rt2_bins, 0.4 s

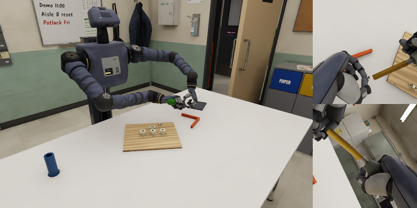R 564 183 134, 79 2 -61, 49 58 66, 0, tips 37 65 101, 19 34 73, 5 33 73, -9 29 70, -21 28 68. L 486 302 95, -27 -65 -71, -91 -8 41, 0, tips 18 -41 106, 19 -54 108, 7 -44 67, -10 -41 59, -21 -40 54. Camera 1186 -616 624, -66 63 -41, 69 73 0

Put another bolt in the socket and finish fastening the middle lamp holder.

0 131 126 118 135 122 130 255 128 128 128 128 128 128 128 128 128 128 128 128 128 128 128 128 128 128 128 128 128 255 128 128 128 128 128 128 128 128 128 128 128 128 128 128 128
